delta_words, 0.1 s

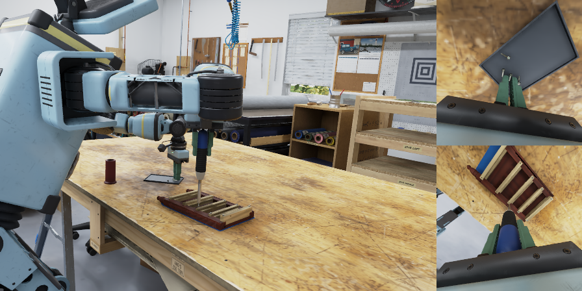R -34 232 1085, 0 100 -1, 98 0 22, 32. L -145 432 1484, 0 100 0, -53 0 85, 5. Base. Camera 447, 1 19 98, 100 -6 0

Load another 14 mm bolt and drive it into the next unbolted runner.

R up 1 close 32 L right 0 open 2 B500500500
